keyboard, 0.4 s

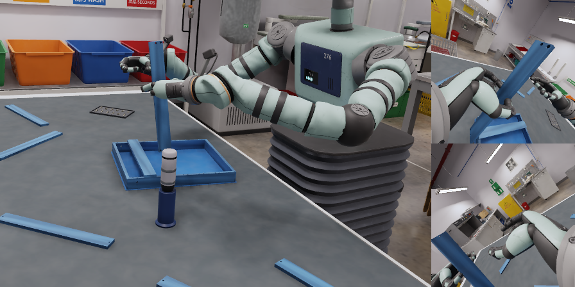R -184 262 1227, 22 1 -98, -98 0 -22, 28, tips 13 11 104, 13 67 105, 5 36 62. L -113 282 1120, -31 26 91, 93 -11 35, 17, tips 14 -19 91, 14 -58 91, 5 -38 53. Base. Camera 567, 3 35 94, 100 -9 0

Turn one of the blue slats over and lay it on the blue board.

R> d7 s38 k1 x1 L> a41 r34 w12 i10 e5 j8 x15
